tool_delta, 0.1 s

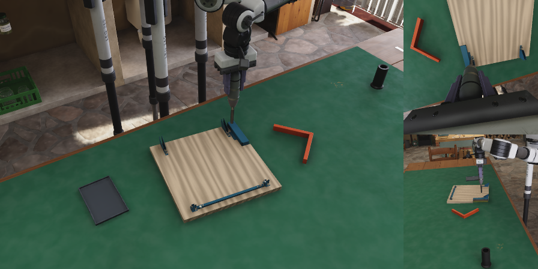R 96 692 974, 1 100 1, -92 1 -40, 35. Base. Camera 896, 0 67 74, 100 0 0

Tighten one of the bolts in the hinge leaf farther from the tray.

R500505502499500500465 B500500500
